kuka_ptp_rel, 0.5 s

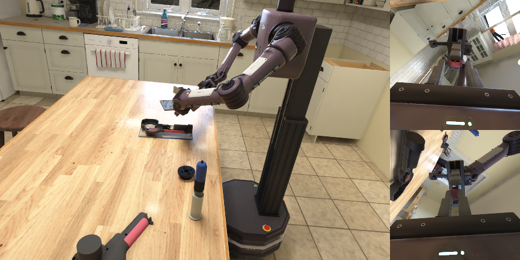R joints 30 64 -89 104 21 38 95, 388 -82 189, 34 94 0, -61 22 76, 11. L joints 47 30 -79 73 -45 55 -23, 395 -62 192, -37 -93 -3, 70 -30 65, 38. Torso joints 812. Base. Camera 431 1301 725, -2 -88 -48, -100 -2 9

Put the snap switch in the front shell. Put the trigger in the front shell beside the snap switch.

R: GRIP(7.0)
L: PTP_REL {A1 -0.06, A2 -0.37, A3 -0.17, A4 -0.63, A5 0.12, A6 0.60, A7 -0.25}
L: GRIP(24.9)
